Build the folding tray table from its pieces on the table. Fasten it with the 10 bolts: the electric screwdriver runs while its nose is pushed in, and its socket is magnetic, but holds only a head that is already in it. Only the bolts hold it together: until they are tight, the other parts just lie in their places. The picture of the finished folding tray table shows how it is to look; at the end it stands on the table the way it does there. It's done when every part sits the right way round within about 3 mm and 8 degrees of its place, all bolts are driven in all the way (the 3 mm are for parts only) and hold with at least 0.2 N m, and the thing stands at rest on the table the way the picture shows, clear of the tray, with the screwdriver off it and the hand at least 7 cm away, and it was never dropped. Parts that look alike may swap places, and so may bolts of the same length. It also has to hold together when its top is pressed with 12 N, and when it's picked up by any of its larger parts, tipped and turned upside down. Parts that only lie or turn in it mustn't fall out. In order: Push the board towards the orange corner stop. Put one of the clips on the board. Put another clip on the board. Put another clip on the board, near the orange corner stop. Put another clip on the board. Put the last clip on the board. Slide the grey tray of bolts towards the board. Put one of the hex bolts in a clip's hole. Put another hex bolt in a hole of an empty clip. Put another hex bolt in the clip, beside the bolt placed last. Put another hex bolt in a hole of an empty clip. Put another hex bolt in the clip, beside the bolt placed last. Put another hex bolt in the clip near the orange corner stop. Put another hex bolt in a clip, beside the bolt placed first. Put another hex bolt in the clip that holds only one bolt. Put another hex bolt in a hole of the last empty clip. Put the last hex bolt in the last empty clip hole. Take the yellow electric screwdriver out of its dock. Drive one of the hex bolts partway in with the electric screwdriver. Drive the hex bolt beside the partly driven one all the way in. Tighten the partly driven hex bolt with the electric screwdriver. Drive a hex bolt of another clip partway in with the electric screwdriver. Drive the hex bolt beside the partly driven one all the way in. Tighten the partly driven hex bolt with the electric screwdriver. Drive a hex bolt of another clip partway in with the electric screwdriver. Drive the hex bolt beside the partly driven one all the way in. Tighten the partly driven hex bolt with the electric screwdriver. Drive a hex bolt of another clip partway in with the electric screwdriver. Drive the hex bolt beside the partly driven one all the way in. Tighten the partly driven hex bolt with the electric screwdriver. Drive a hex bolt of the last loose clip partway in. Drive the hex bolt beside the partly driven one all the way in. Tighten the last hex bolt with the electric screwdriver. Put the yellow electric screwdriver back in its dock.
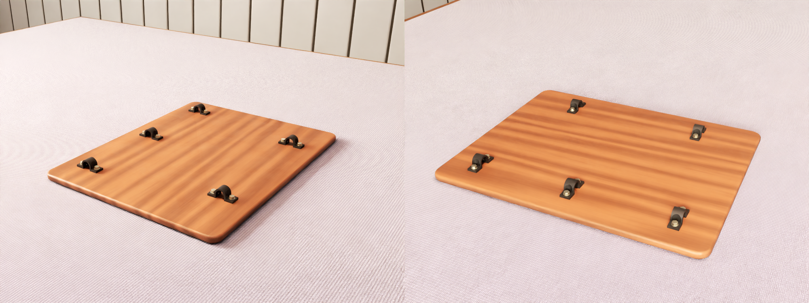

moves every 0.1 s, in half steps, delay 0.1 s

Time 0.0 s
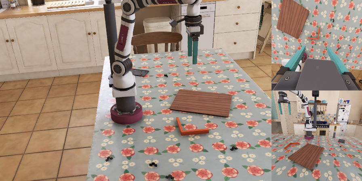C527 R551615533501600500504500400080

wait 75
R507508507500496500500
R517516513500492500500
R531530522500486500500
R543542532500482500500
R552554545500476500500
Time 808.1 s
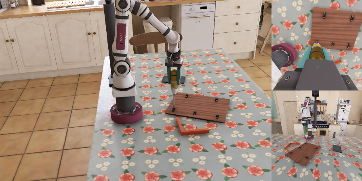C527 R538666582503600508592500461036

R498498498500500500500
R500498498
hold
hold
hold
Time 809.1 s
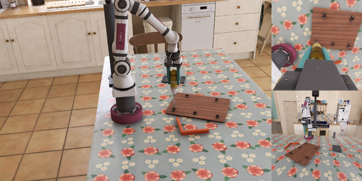C527 R538666582504600509592500461036

hold
hold
R500500500
hold
hold
hold
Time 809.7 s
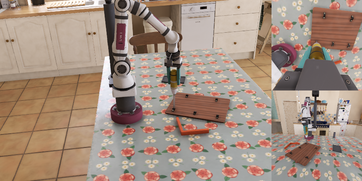C527 R538666582504600509592500461036

hold
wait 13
R498498502
hold
R496500503
R496500501
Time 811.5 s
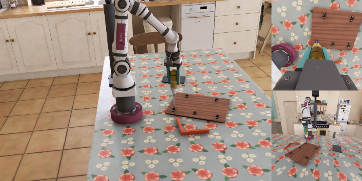C527 R538666582505600508592499461036

R498500498
R499500496
hold
R502498498
R502500500
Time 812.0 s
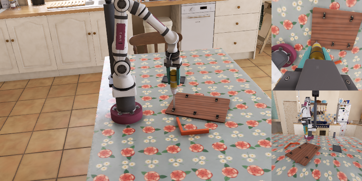C527 R538666582504599509592500460036

R502500502
hold
R500498502
R498498502
hold
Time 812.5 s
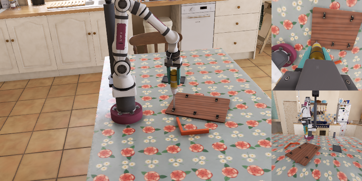C527 R538666582504600508592499461036

R498500500
R498500498
hold
hold
hold
hold
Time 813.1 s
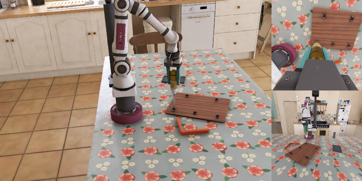C527 R538666582505600509592499461036

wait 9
R500500500
R500502500
R500506500
R500508500
hold
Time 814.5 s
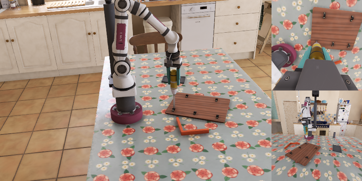C527 R538667582504600509592499461036

hold
R498504500
hold
hold
hold
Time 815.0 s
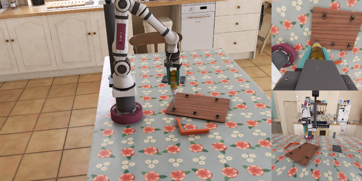C527 R538667582504600508592499461036

hold
hold
hold
hold
hold
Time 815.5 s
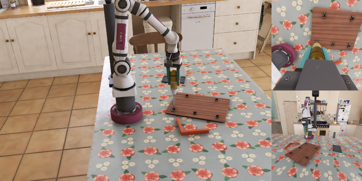C527 R538667582504600508592499461036

hold
R500502500
R500498500
R500496500
hold
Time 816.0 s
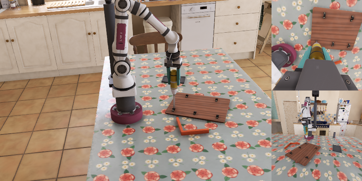C527 R538667582504600508592500461036

hold
hold
hold
hold
hold
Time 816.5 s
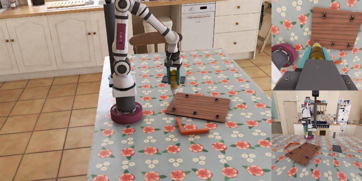C527 R538667582504600508592500461036

hold
hold
hold
hold
hold
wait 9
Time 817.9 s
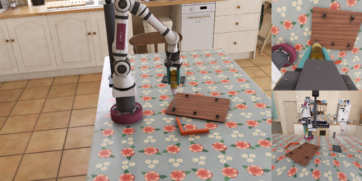C527 R538667582504600508592500461036

hold
hold
hold
hold
hold
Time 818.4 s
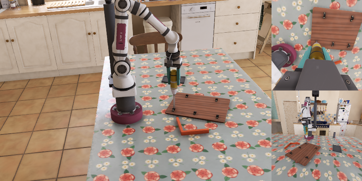C527 R538667582504600508592500461036

hold
hold
hold
hold
hold
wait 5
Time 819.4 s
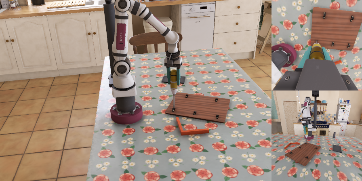C527 R538667582504600508592500461036

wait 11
R506500499500500502500
R514502497503500505500
R523502491504502511500
R530504486507502515500
R533508483509500516500
R536510485508500519500
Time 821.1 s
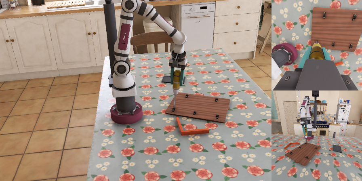C527 R543667580491599514591514460036

R534512485508500517500
R532514485508500517500
R528512488507500515500
R525512491505500513500
R519508492504500509500
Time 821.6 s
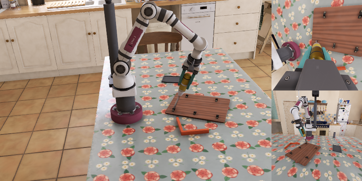C527 R550669577472593522586535463036

R513506493503500505500
R505500497502500502500
R500494500
R496488501
R494484501498500498500
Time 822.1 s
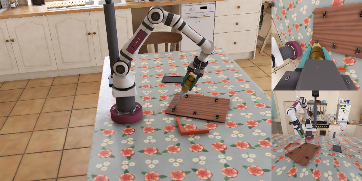C527 R552670576465590525584542464036

R488480500494500489500
R475476499489500478500
R463476497485500464500
R453478497481500457500
R455484499482500461500
